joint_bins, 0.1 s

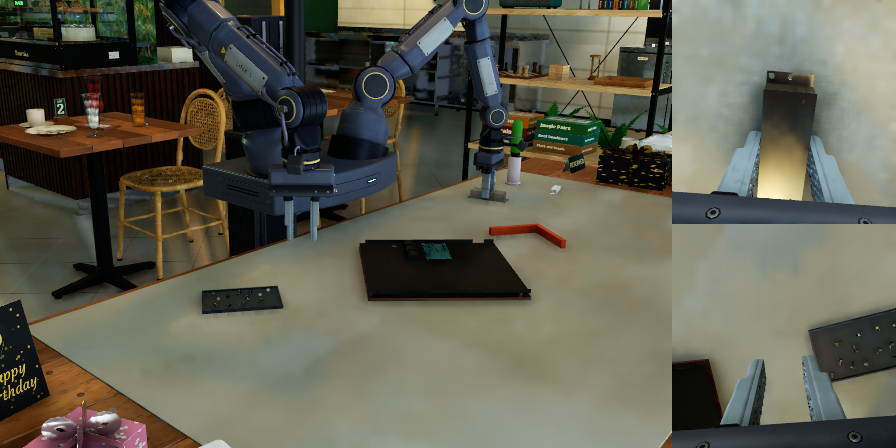R joints 61 33 44 96 -48 60 50, 422 -439 152, -1 0 -100, -74 -68 0, 30. L joints 43 34 -15 113 -10 18 -33, 269 484 19, 0 -1 -100, 22 -98 1, 35. Torso joints 531. Base. Camera 1260 -1289 546, -63 71 -30, 75 67 1

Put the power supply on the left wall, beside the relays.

128 128 128 128 128 128 128 69 127 125 128 129 128 130 128 1 128 128 128 128
